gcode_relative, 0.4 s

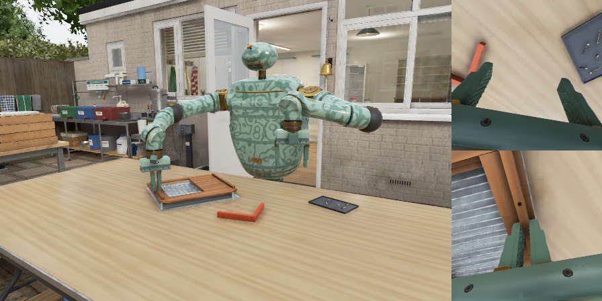R 644 -178 810, 0 0 -100, 86 -52 0, 10. L 440 299 921, 0 0 -100, -50 86 0, 86. Base. Camera 1457 730 1182, -80 -56 -19, -57 82 -2

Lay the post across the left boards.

T1 G91 G1 X0.0 Y-0.1 Z0.0 A0.0 B0.0 C0.0 S6.9
